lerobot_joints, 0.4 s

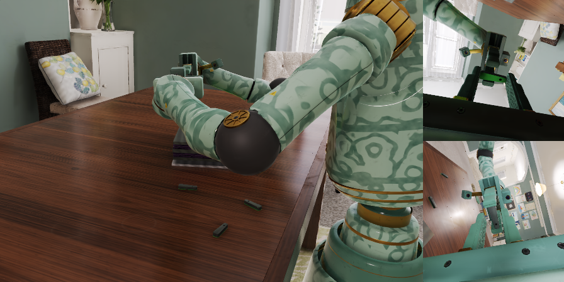R joints 55 -4 -16 65 137 -114 -120, 528 63 224, -34 94 0, 8 3 100, 26. L joints 50 52 -52 110 148 -28 112, 525 87 223, 34 -94 0, 94 34 -8, 42. Torso joints 251. Base. Camera 97 986 391, 34 -89 -31, -93 -37 4
{"right_j1.pos": 55.3, "right_j2.pos": -4.1, "right_j3.pos": -16.1, "right_j4.pos": 64.7, "right_j5.pos": 136.7, "right_j6.pos": -113.6, "right_j7.pos": -120.0, "right_grip.pos": 24, "left_j1.pos": 50.2, "left_j2.pos": 52.1, "left_j3.pos": -51.7, "left_j4.pos": 110.1, "left_j5.pos": 148.2, "left_j6.pos": -27.7, "left_j7.pos": 112.4, "left_grip.pos": 38, "t1.pos": 251.2, "forward.pos": 0.0, "left.pos": 0.0, "turn_left.pos": 0.0}

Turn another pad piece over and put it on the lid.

{"right_j1.pos": 55.0, "right_j2.pos": -4.6, "right_j3.pos": -16.2, "right_j4.pos": 64.9, "right_j5.pos": 136.0, "right_j6.pos": -113.1, "right_j7.pos": -120.2, "right_grip.pos": 24, "left_j1.pos": 50.2, "left_j2.pos": 52.1, "left_j3.pos": -51.7, "left_j4.pos": 110.1, "left_j5.pos": 148.2, "left_j6.pos": -27.8, "left_j7.pos": 112.4, "left_grip.pos": 29, "t1.pos": 251.2, "forward.pos": 0.0, "left.pos": 0.0, "turn_left.pos": 0.0}
